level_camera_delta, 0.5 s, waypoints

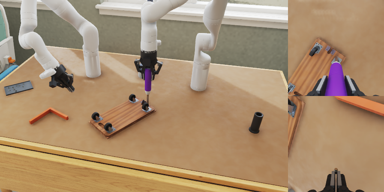R -386 778 1181, 45 89 6, -88 44 16, 2. L 24 662 1113, -1 100 0, 98 1 -22, 37. Camera 868, 0 57 82, 100 0 0

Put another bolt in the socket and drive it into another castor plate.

R566496467473452484498 L499507500500500500490
